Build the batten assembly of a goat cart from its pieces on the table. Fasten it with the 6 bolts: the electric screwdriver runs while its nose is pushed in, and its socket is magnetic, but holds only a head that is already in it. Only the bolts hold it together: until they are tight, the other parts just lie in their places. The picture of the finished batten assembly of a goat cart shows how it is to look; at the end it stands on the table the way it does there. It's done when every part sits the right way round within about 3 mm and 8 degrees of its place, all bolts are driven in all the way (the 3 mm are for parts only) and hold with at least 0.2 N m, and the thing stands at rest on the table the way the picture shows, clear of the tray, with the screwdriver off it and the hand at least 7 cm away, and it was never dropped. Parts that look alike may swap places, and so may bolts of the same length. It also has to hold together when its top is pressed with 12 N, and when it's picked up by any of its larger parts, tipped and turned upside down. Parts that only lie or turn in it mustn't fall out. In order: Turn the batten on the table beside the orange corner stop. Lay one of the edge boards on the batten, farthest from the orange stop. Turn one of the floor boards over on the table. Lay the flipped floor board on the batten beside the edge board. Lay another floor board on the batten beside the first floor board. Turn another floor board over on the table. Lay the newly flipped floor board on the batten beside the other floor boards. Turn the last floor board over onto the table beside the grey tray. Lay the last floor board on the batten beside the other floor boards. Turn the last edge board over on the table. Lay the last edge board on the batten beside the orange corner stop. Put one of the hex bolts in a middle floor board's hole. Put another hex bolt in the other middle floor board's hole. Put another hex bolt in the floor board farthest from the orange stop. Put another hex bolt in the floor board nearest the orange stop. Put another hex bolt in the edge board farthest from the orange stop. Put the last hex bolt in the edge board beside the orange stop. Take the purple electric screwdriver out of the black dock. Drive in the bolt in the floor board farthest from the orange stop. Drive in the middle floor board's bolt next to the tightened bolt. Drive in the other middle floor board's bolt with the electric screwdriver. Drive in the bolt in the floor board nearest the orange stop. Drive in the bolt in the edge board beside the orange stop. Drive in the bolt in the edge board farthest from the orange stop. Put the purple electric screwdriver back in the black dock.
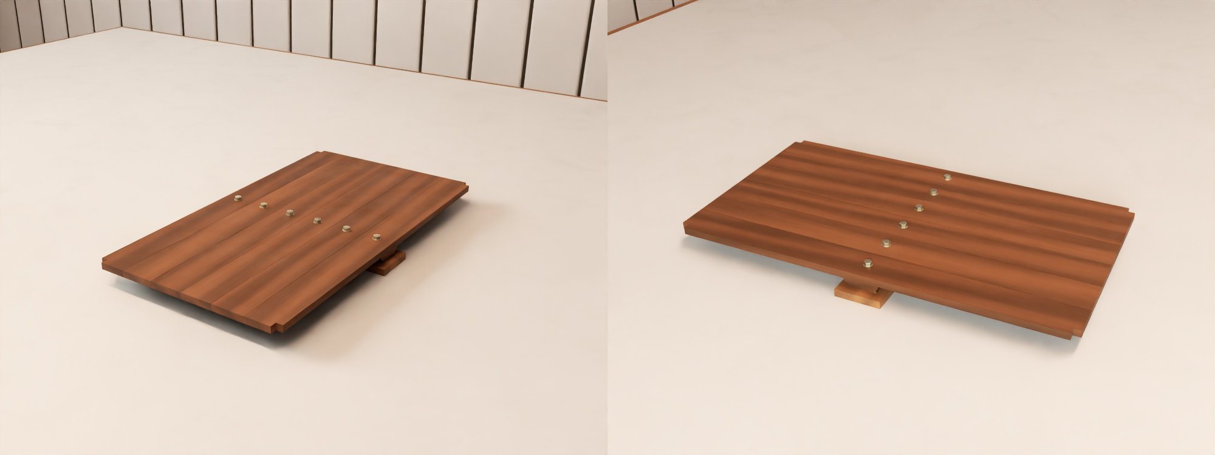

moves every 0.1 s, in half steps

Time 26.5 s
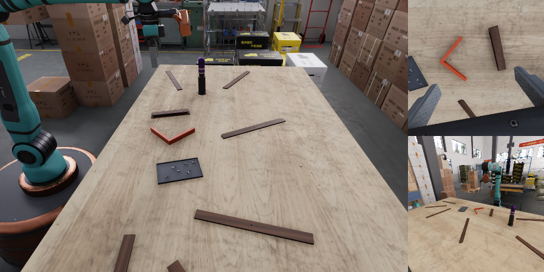C535 R454577477500600500487500599110

E387492
E377491
E386492
E414493
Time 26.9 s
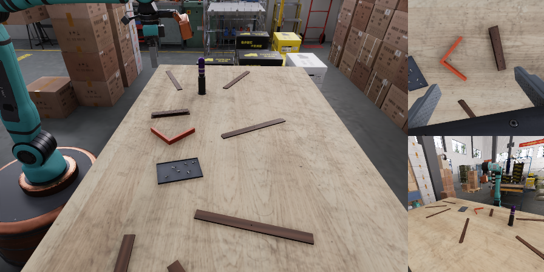C535 R454577477500600500487500599110

hold
hold
hold
hold
